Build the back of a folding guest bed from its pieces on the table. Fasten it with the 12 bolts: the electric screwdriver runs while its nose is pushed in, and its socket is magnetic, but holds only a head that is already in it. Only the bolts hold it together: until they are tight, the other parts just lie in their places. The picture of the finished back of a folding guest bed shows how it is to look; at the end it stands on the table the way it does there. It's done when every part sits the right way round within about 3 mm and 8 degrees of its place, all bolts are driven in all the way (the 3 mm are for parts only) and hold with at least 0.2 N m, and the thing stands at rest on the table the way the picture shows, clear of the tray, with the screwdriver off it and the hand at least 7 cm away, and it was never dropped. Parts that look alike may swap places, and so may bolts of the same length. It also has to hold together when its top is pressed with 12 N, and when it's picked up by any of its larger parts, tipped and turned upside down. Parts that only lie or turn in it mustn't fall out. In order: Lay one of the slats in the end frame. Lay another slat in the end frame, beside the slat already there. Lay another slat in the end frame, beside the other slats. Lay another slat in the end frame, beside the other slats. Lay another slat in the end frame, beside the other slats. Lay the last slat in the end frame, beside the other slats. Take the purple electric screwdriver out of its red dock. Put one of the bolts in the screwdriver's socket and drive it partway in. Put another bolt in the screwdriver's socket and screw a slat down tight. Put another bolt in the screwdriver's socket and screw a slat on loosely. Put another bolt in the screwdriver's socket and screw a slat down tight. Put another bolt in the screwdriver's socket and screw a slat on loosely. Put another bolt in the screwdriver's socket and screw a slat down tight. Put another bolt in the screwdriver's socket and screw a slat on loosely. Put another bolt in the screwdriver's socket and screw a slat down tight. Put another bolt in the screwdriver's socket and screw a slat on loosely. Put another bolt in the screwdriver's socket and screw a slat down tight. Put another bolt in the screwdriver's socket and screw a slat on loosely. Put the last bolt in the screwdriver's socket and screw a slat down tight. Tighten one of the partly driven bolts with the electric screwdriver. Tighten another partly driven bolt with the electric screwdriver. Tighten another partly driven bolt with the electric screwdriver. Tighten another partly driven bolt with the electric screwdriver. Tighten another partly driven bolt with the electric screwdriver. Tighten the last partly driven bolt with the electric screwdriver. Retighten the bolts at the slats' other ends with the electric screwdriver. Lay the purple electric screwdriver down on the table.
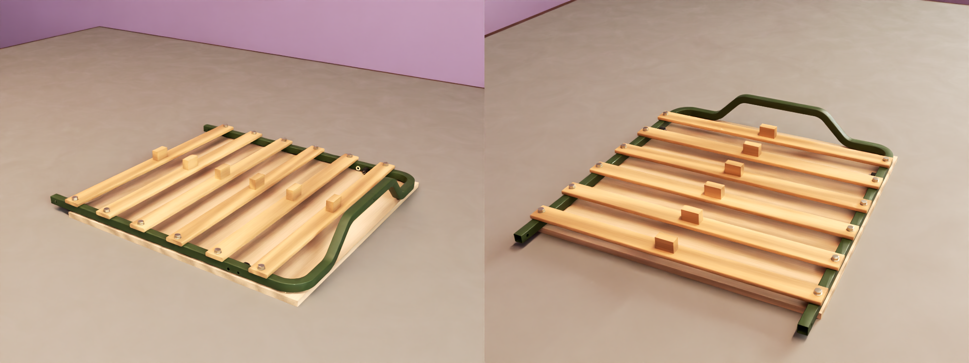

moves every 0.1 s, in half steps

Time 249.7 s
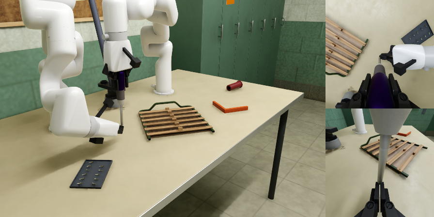C522 R454615485549543575584500446002e409498493 L459571486500600499432499427036e491513587

hold
hold
hold
hold
L500496500
L500494500
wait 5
L500496500
L500498500
L499500498
hold
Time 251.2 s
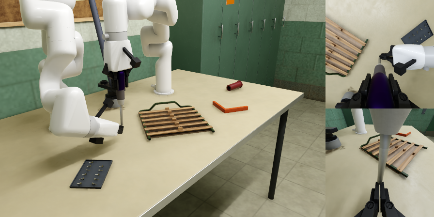C522 R454615485549543575584500446002e409498493 L459571486500600499432499426036e491513587

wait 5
L500498500
hold
hold
hold
hold
R500502500500500500514
